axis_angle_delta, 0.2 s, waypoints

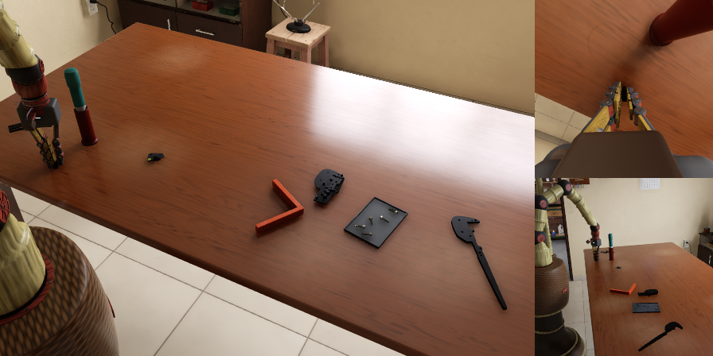R 233 487 25, 0 0 -100, 89 -45 0, 11. Base. Camera 123 -770 901, 41 64 -65, 84 -54 0

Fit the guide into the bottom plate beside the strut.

position: 0.1 -0.1 1.7; gripper: 0.7
